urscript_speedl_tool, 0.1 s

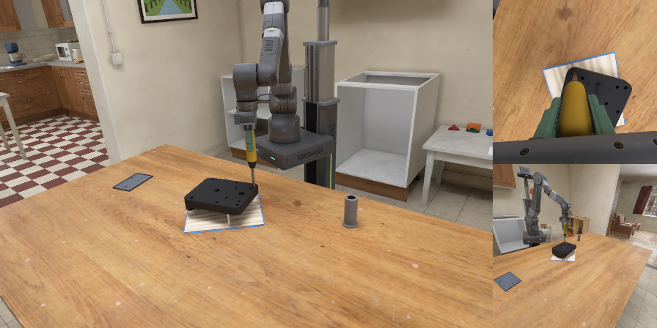R -16 396 1060, 0 100 0, -8 0 -100, 33. Base. Camera 630, -3 40 92, 100 8 0

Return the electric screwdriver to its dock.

speedl(in_tool([0.000, 0.002, -0.034, 0.00, 0.00, 0.00]), a=5)
rq_move(201)
set_base([0.000, 0.000, 0.00])
